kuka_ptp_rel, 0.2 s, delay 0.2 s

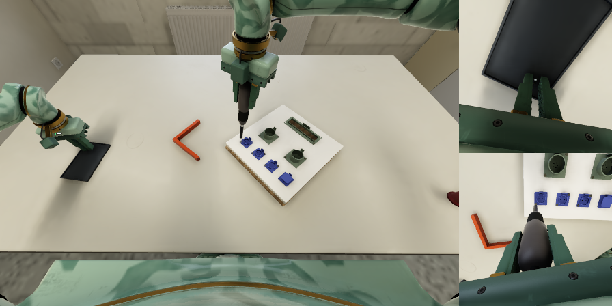R joints 119 16 -104 88 -102 98 -106, 515 -40 221, 0 0 -100, -57 -82 0, 34. L joints 73 66 -76 73 -123 88 169, 507 515 17, 0 0 -100, -16 99 0, 10. Torso joints 255. Base. Head 0 58. Camera 171 0 514, 53 0 -85, 0 -100 0

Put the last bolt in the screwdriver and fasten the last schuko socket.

R: GRIP(0.0)
L: PTP_REL {A1 0.04, A2 -0.37, A3 -0.01, A4 -0.59, A5 0.00, A6 -0.03, A7 -0.22}
L: GRIP(10.6)
